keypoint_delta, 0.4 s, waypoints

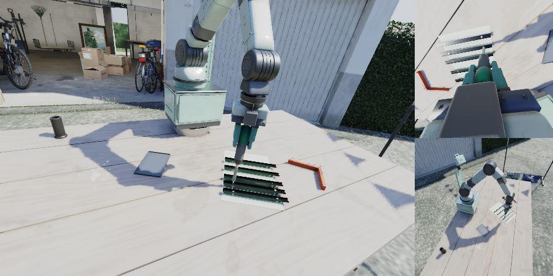R 137 270 498, 0 100 0, -99 0 11, 34. Camera 451, 5 47 88, 99 -11 0

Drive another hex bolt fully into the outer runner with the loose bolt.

R500503500467501504533501496
